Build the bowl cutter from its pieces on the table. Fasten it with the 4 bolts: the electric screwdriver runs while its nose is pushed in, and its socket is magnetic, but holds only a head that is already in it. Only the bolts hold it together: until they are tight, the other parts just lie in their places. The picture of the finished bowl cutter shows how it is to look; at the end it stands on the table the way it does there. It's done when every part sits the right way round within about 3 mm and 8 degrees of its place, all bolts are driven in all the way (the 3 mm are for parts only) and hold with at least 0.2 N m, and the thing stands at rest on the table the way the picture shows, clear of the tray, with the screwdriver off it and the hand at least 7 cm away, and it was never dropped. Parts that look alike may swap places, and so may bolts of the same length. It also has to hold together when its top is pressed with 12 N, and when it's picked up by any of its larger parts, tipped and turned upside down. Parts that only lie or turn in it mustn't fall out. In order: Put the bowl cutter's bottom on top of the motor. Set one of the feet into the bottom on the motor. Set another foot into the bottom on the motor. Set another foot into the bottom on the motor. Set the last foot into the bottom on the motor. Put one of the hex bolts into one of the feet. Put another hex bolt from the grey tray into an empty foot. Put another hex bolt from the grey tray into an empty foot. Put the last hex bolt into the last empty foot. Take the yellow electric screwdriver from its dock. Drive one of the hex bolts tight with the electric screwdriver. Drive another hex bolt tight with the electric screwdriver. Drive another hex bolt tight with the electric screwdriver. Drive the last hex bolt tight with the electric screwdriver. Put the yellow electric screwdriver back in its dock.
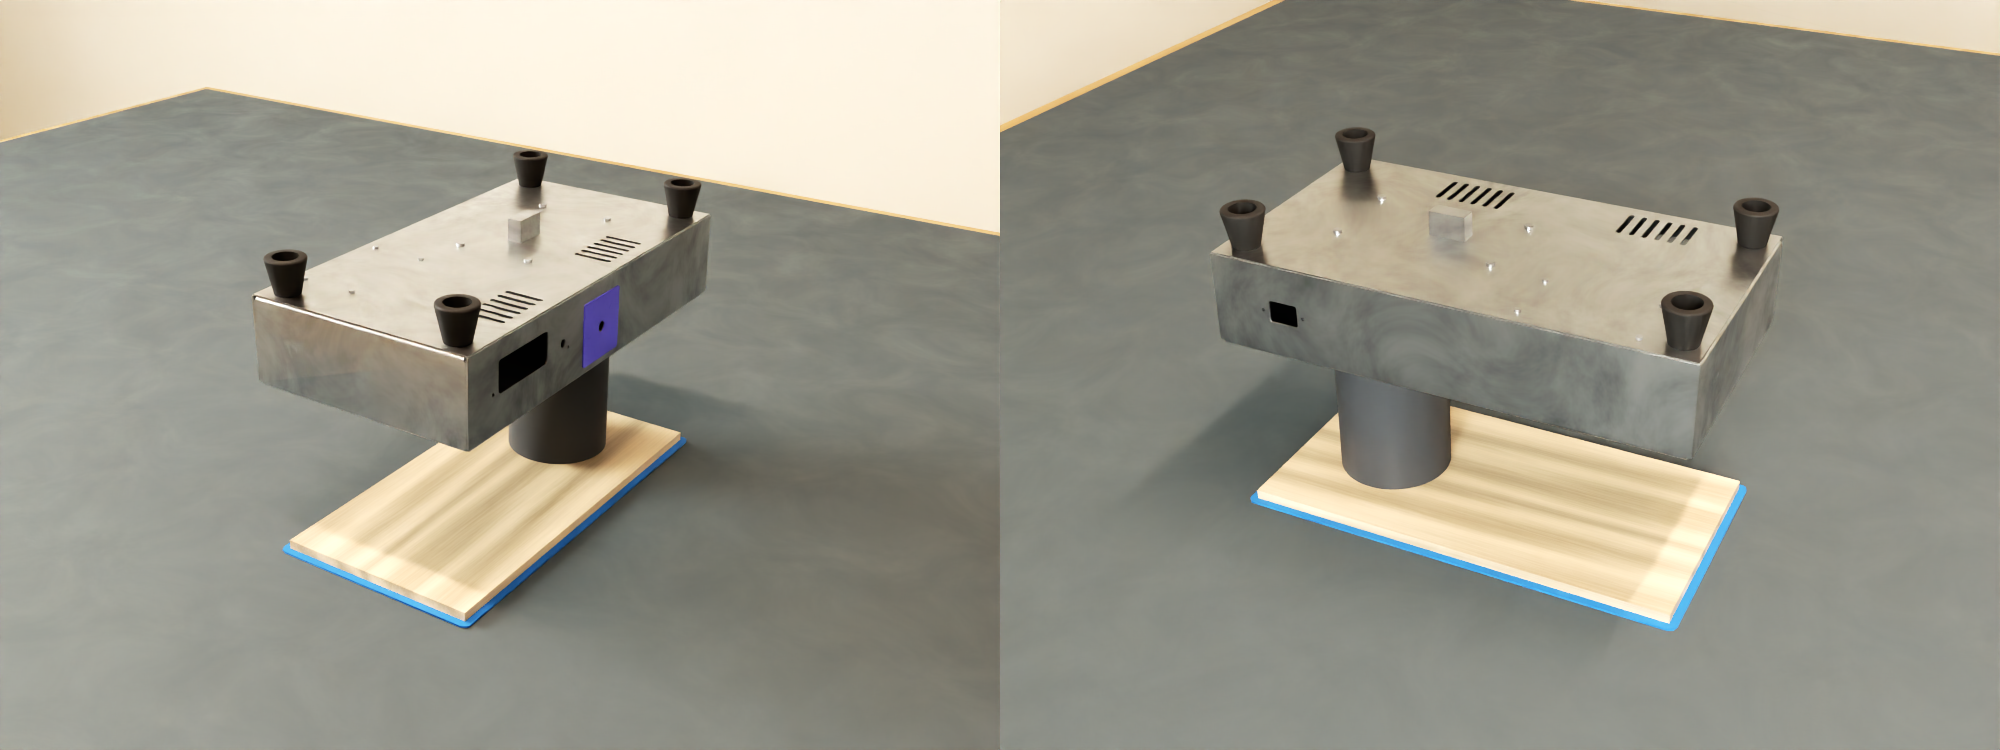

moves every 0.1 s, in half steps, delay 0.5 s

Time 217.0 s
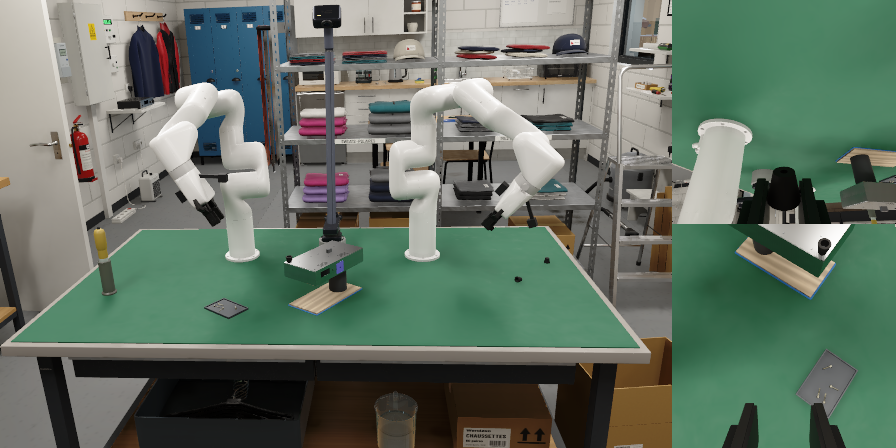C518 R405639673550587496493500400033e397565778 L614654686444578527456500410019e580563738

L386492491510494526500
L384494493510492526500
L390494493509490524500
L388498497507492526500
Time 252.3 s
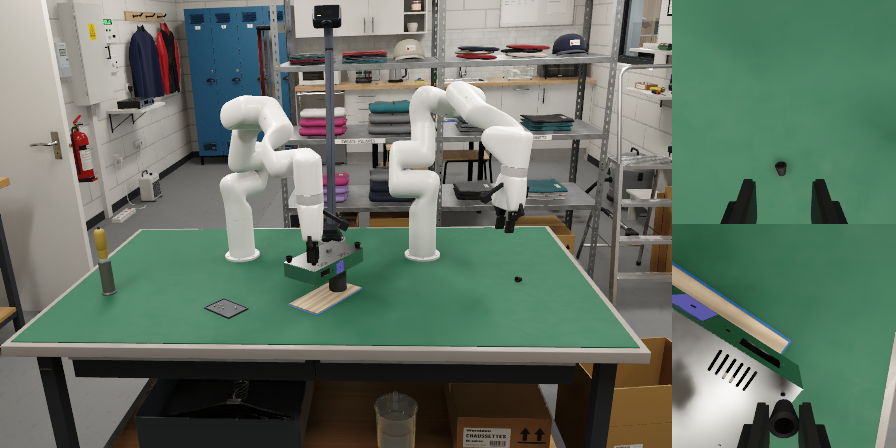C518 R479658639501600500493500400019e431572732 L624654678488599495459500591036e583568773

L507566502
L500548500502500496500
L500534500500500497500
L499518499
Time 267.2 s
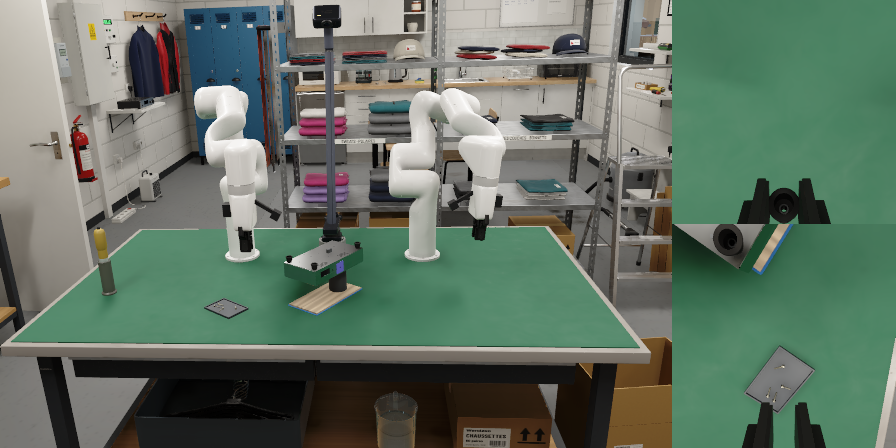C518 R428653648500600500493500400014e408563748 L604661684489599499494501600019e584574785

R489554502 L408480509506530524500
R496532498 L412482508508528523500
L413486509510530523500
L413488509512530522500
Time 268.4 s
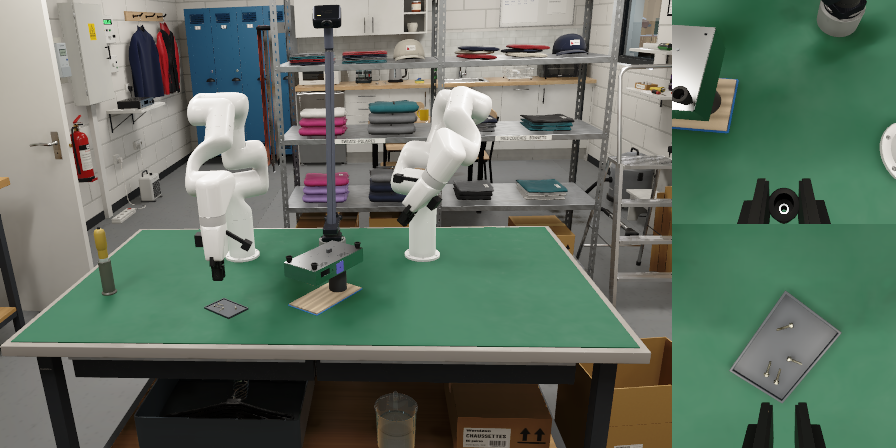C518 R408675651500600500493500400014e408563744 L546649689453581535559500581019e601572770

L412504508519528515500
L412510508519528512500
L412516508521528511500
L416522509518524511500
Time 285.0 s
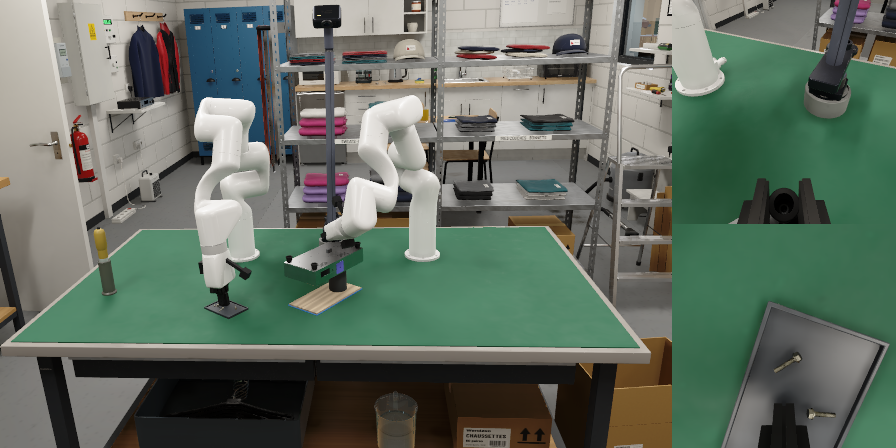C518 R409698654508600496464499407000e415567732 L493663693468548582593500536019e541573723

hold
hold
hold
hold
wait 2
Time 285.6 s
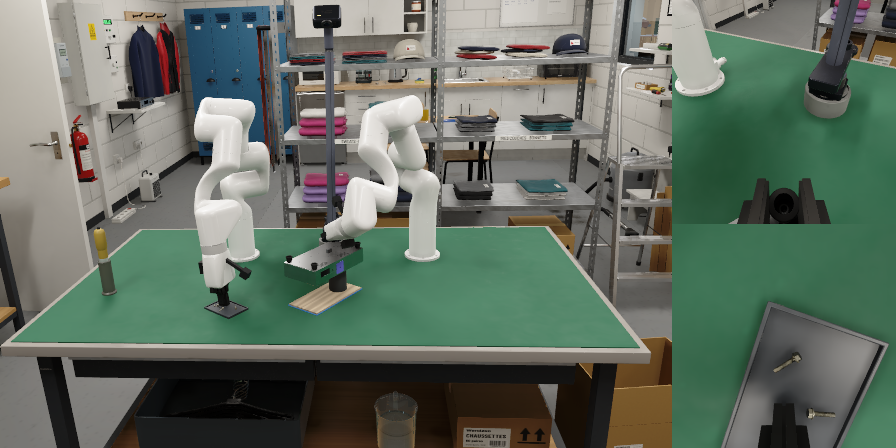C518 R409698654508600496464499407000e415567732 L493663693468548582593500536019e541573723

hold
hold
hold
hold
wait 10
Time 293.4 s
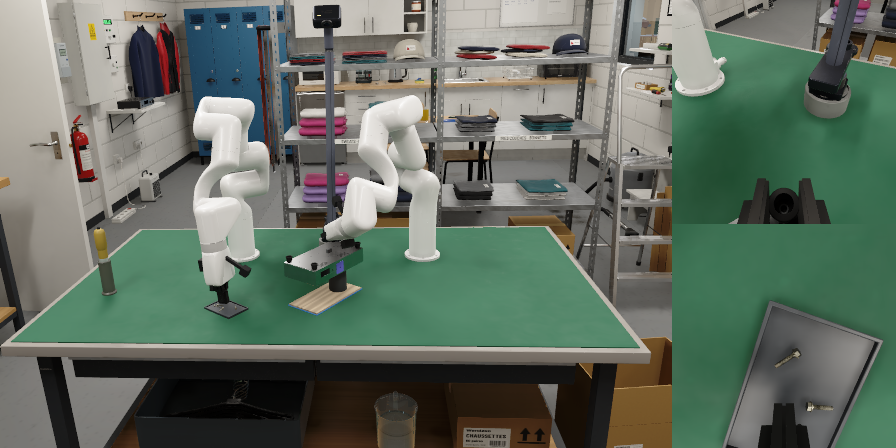C518 R409695654508600496464499407000e414567733 L493663693468548582593500536019e541573723

R488490505
R496496501
hold
hold
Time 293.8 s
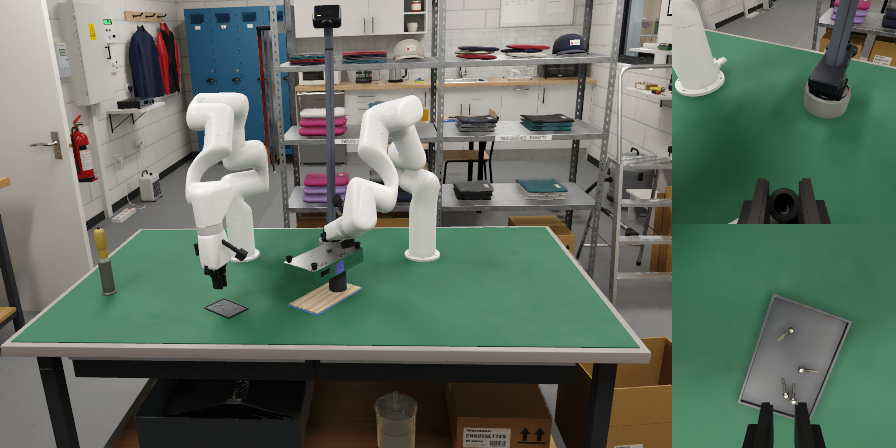C518 R406682655508600495464499407014e408563744 L493663693468548582593500536019e540573723

hold
hold
hold
hold
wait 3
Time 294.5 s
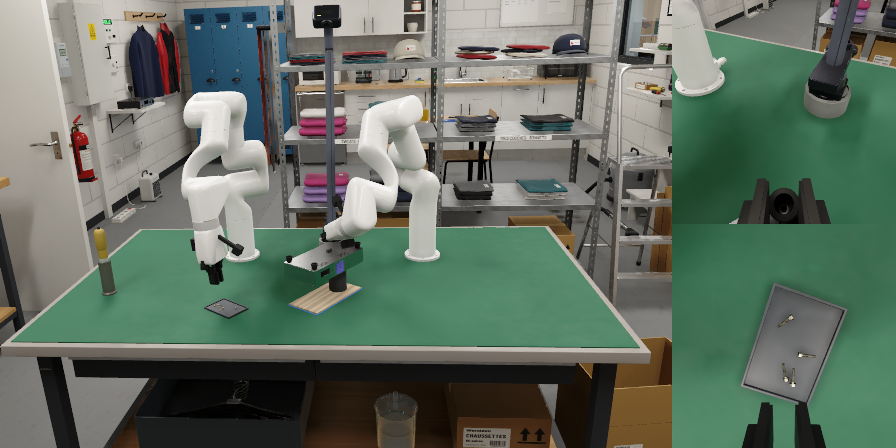C518 R404680656508600496464499407014e406563747 L493663693468548582593500536019e541573723

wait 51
R503500497501502501500
R510500496500506503500
R520502495503512506496
R521504494505522509500
R523504492507530513500
R520506492507532513500
R524508494508532512500
R519510494510532510500
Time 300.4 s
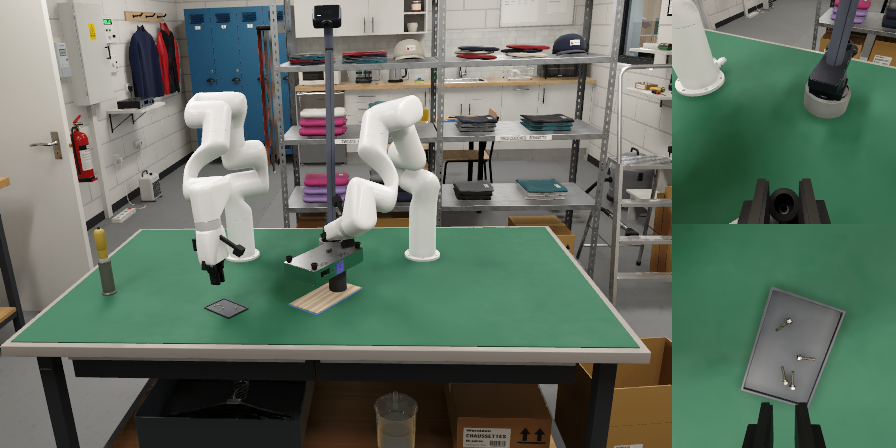C518 R406680655506600496461499408014e406563746 L493663693468548582593500536019e541573723

R517514495512532510500
R517518498512532510500
R516518496511532509500
R513518496511530509500
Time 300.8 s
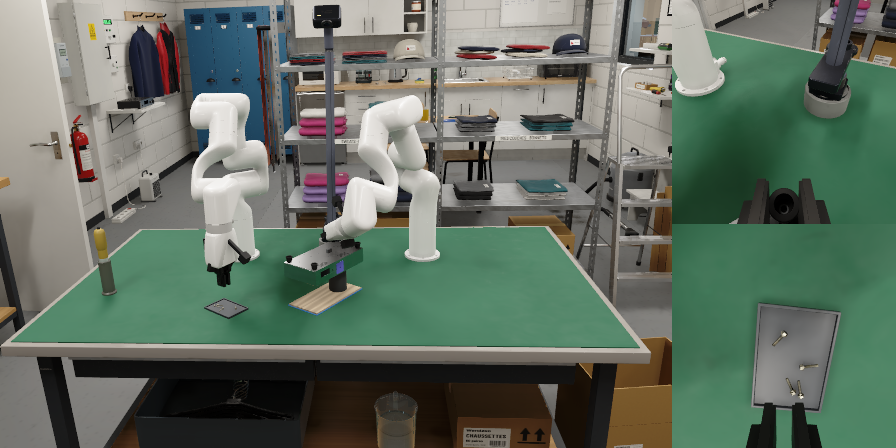C518 R411682654497600501442499418010e409564743 L493663693468548582593500536019e541573723

R511522498512530508500
R510522499514532506500
R503522500514532506500
R503522500514530506500
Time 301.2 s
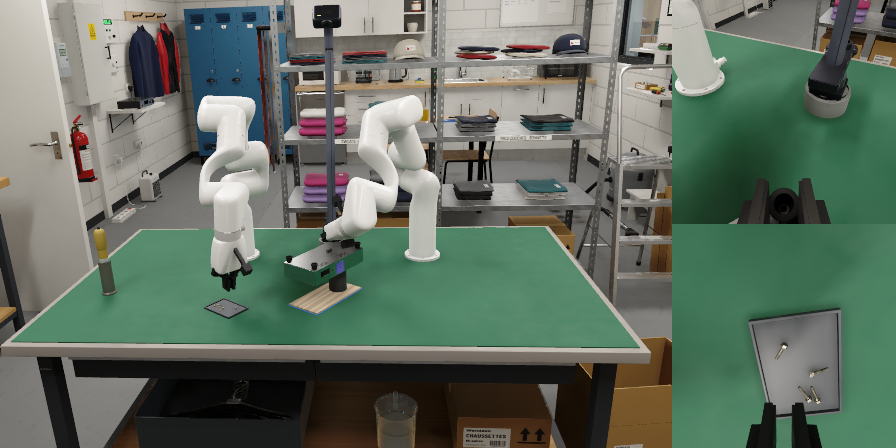C518 R414685653491599511424500435010e415566736 L493663693468548582593500536019e541573723

R503524500513528505500e525526466
R503522500508520503500
R500520500506512500500
R500516500503506500500
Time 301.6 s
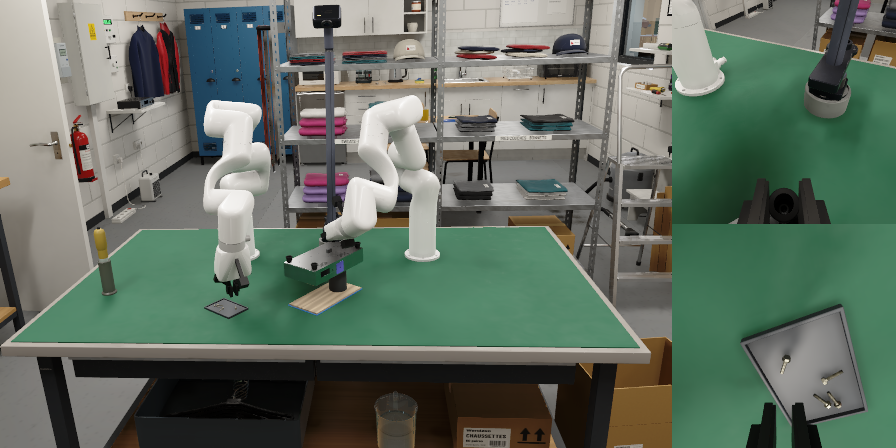C518 R417689653489597523410500455010e420570728 L493663693468548582593500536019e541572723

R497512500
hold
R500500500
hold
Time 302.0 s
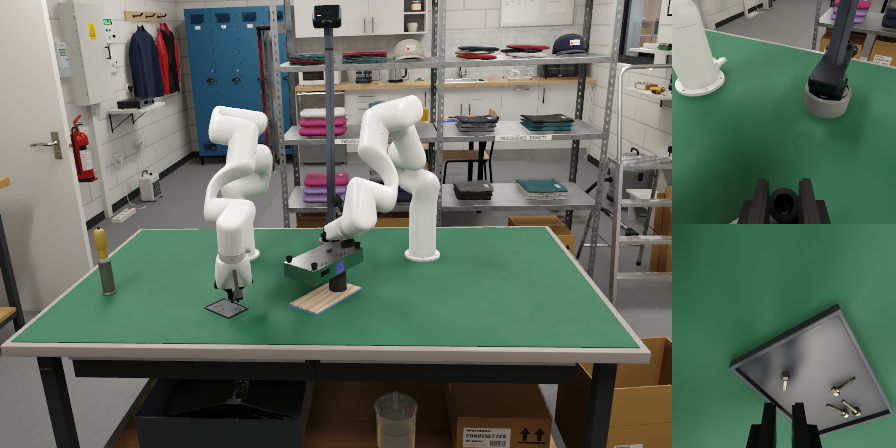C518 R417694653491594532404500472010e425575721 L493662693468548582593500536019e541572723

hold
R500500500
hold
hold
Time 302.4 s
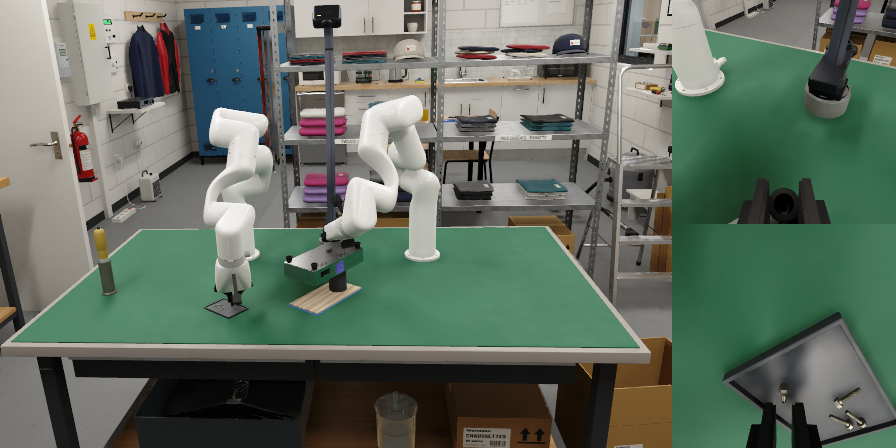C518 R417696653491594533403500474010e426576719 L493663693468548582593500536019e541573723

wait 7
R500502500
R500504500500502500500
R500506500
R499506499
R500506500
R500506500
hold
R500502500
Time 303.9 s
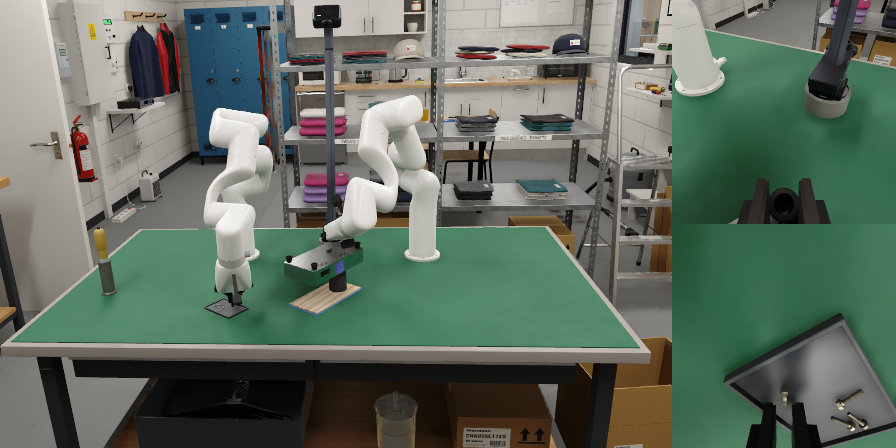C518 R417697653492594533403500475010e426577719 L493663693468548582593500536019e541573723

R500502500500500500490
hold
hold
hold
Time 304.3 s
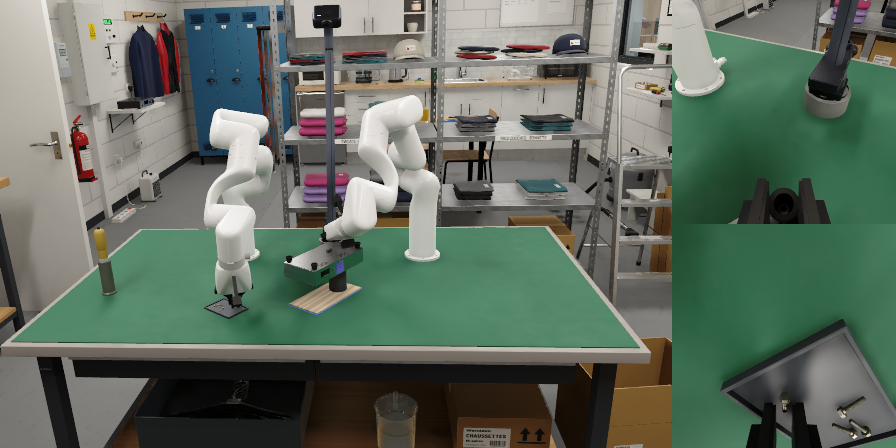C518 R417698653492594533403500475010e426577718 L493663693468548582593500536019e541573723

R500496500
hold
R500502500
hold
hold
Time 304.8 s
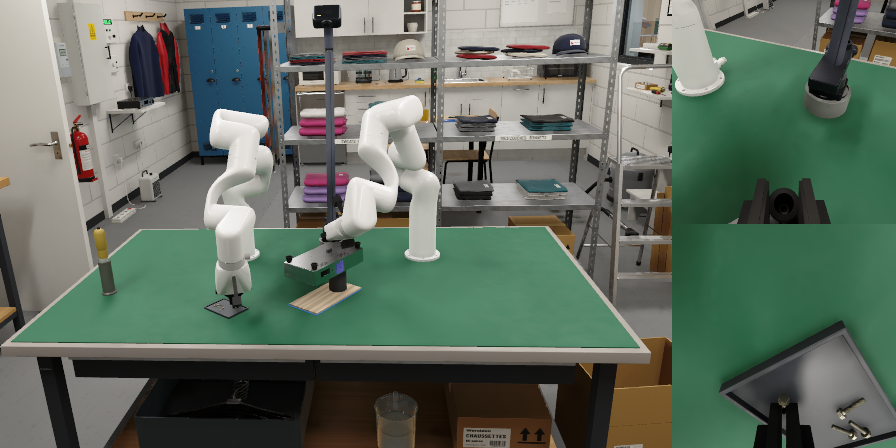C518 R417698653492594533403500475002e426577718 L493663693468548582593500536019e541573723

hold
hold
hold
hold
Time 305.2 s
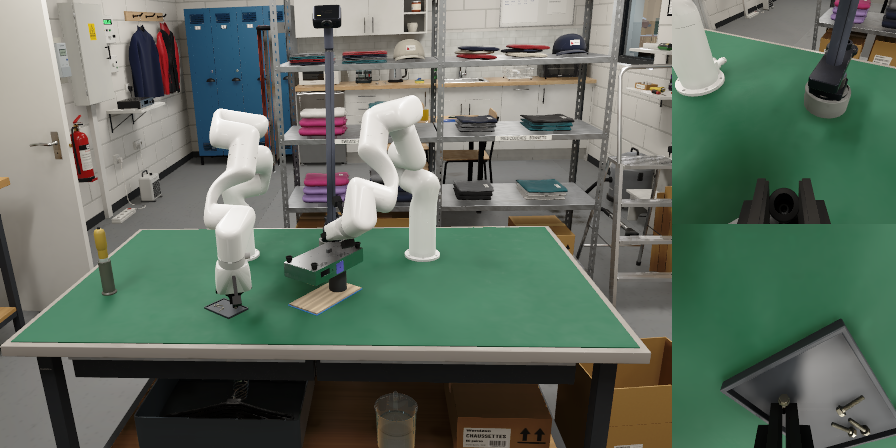C518 R417698653492594533403500475002e426577718 L493663693468548582593500536019e541573723

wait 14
L500500500500500500515
hold
hold
hold
hold
hold
L500496500
L500486500
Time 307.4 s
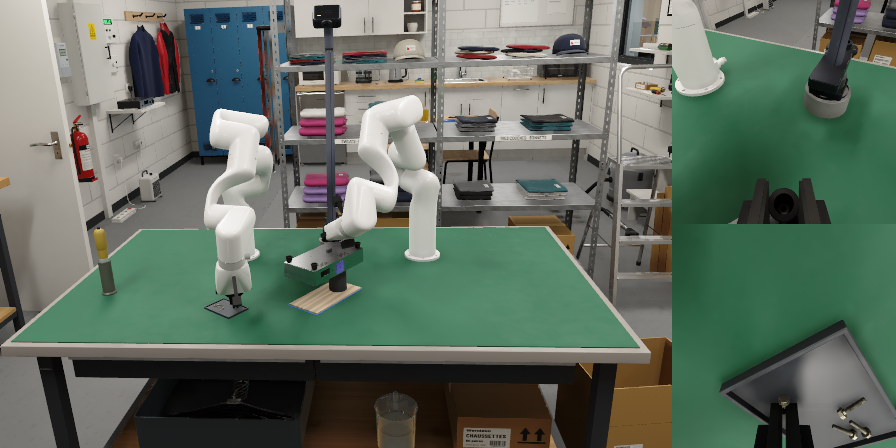C518 R417698653492594533403500475002e426577718 L493663693468548582593500536022e541573723

L500474500499498499500
L497466497494488497500
L497464497489478497479
L496470496486470494500
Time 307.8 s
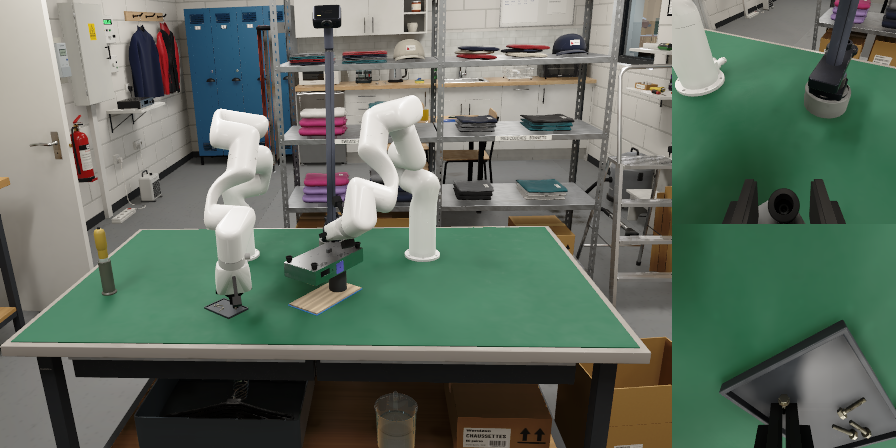C518 R417698653492594533403500475002e426577718 L493663693468548582593500536034e541573723

L494480497486468491500
L494484497486466491500
L495484494485466490500
L494488497486468488500
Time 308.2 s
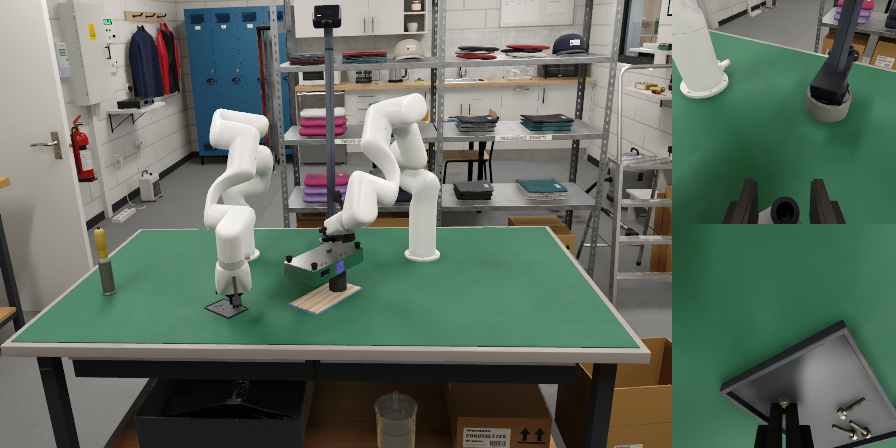C518 R417698653492594533403500475002e426577718 L493658693466549580592500539034e545570726

L493486495486466488500
L495486494486466488500
L493486493488466487500
L492488494489468485500
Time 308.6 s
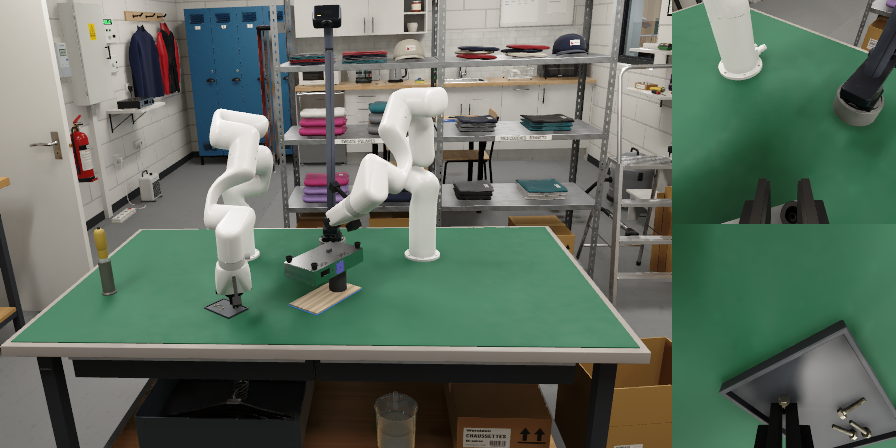C518 R417698653492594533403500475002e426577718 L492652692452559565580500560013e564563734

L492488494489468485500
L492490494491468484500
L493490493492466486500
L492490494494466484500
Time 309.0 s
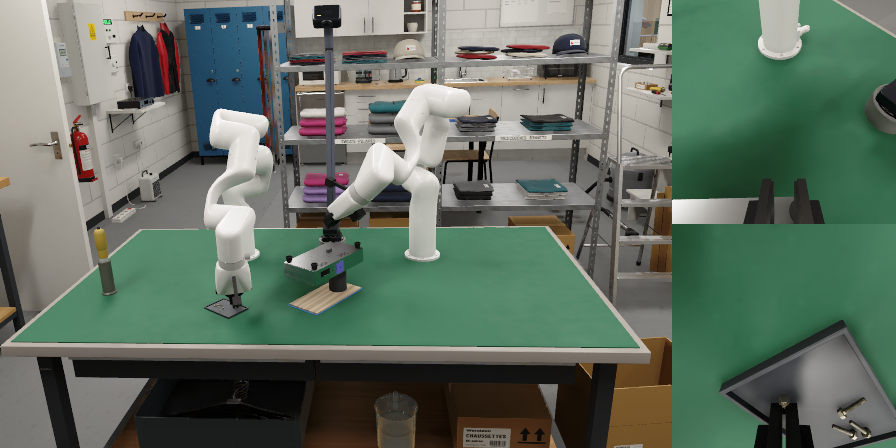C518 R417698653492594533403500475002e426577718 L491650691444569546562499578013e583563741

L493490493494466484500
L492490494495468483500
L493490493498468483500
L490490493498468483500
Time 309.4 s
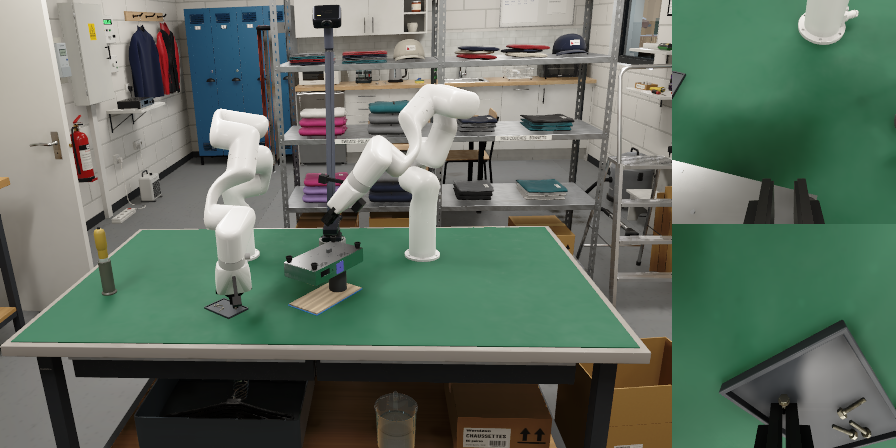C518 R417698653492594533403500475002e426577718 L489647690443578527541499591013e591565748

L490492493498466483500
L489492494499466482500
L490492493501466483500
L490492493502468485500
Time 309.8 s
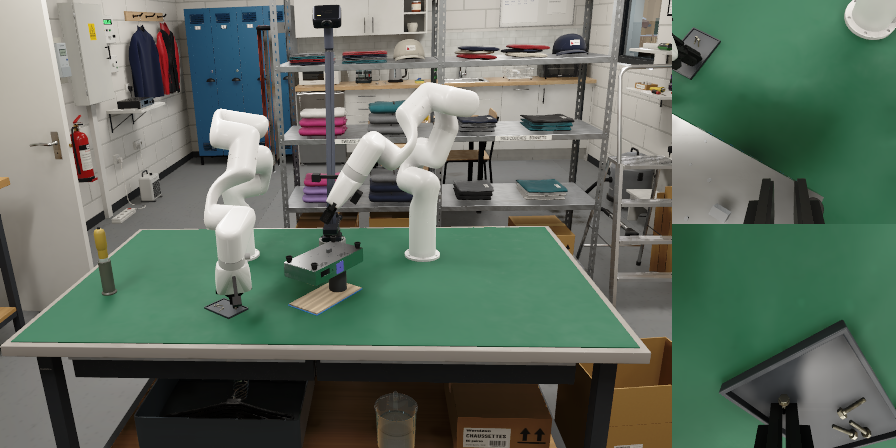C518 R417698653492594533403500475002e426577718 L488645688448585510517499599013e592565753

L490492493503468483500
L490494493503468483500
L490492493505468485500
L492494494508466485500
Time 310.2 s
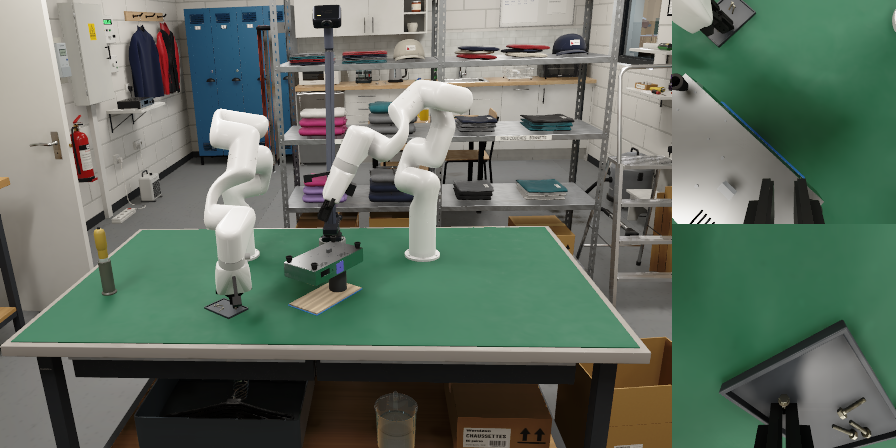C518 R417698653492594533403500475002e426577718 L485643687459591497491499600013e588564757

L490494493508466485500
L489494494508468485500
L489492494510468485500
L490494495510468485500
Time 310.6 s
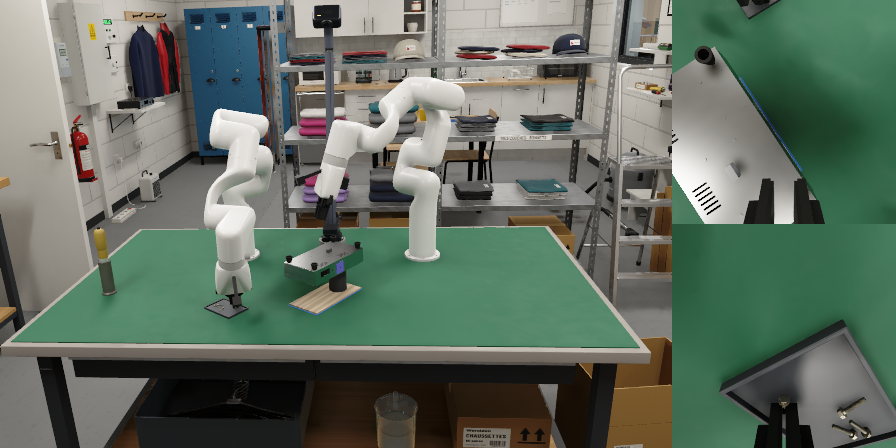C518 R417698653492594533403500475002e426577718 L483641685472596491467499594013e581563756

L489496494510468488500
L487496495512468489500
L489494494513466488500
L490494495513468488500
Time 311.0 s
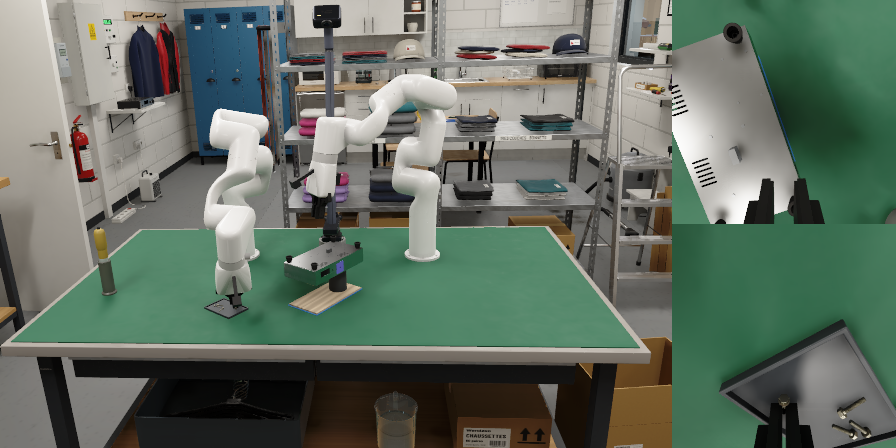C518 R417698653492594533403500475002e426577718 L481640683486599492444499583013e574562752

L489496494513468491500
L487498495514468492500
R500498500 L487496495514468492500
R500486500 L486496494517466492500
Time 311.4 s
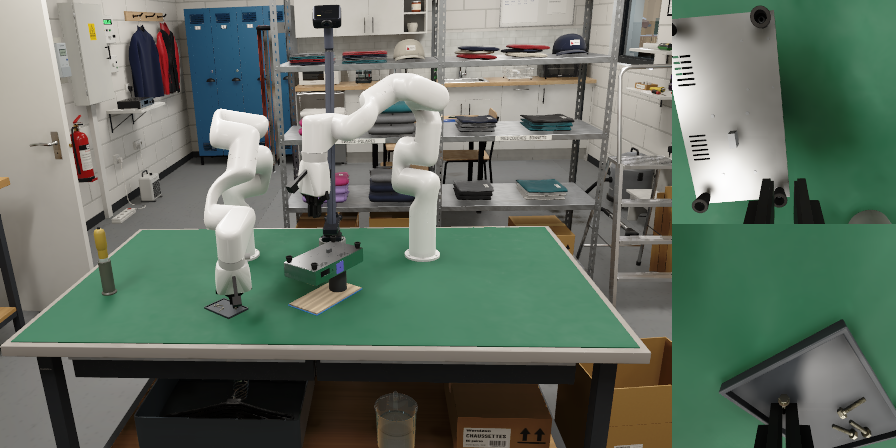C518 R417698653492594533403500475002e426577718 L479639682497600498425499566013e567562746

R500472500497498500500 L488496492519466494500
R501452499492492497500 L488498492517468495500
R501442501487486495500 L486496494516468496500
R503438500480478494500 L486498497517466498500
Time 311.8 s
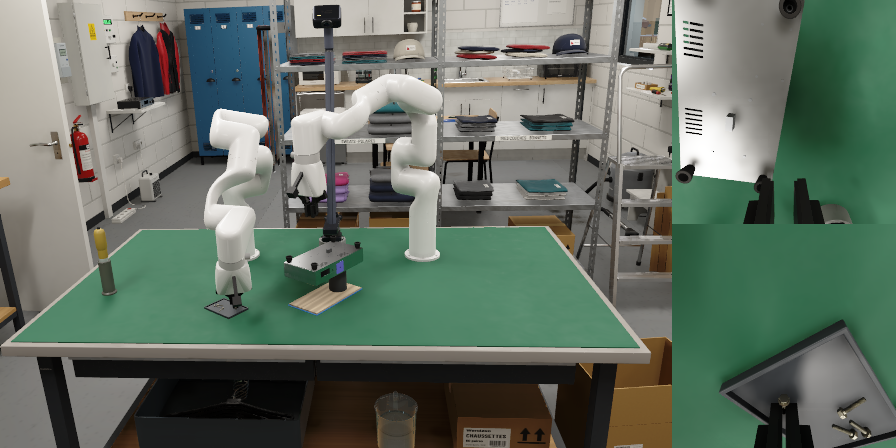C518 R417698653492594533403500475002e426577718 L477638681503600508411499546013e560563738

R504448504479474492500 L487498495517468498500
R503450506478474491500 L485498495517468501500
R504450507476474489500 L485500495517468501500
R507452510478474488500 L486496494515468502500
